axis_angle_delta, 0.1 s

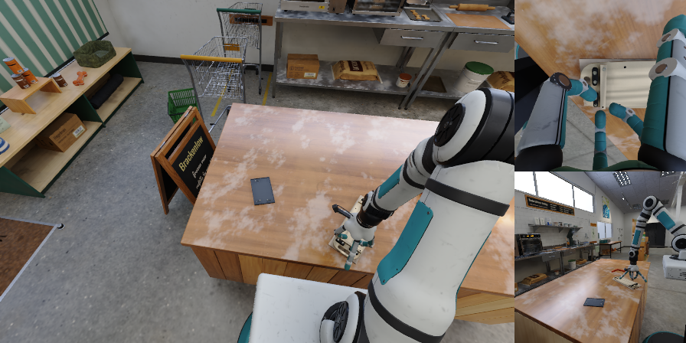R 398 -103 75, 1 0 -100, 8 -100 0, 28, tips 0 -22 133, 112 -36 130, 13 18 133, -13 18 133, -113 -37 129. Base. Camera 17 197 900, 61 9 -78, 15 -99 0

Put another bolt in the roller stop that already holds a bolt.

position: 0.0 0.0 0.0; rotation: -0.17 0.47 -0.86 0.1; gripper: 2.8; thumb: 0.0 0.0 0.0; index: 0.2 0.0 -0.2; middle: -0.1 -0.1 0.0; ring: 0.0 0.0 0.0; little: 0.0 0.0 0.1
base: 0.0 0.0 0.0
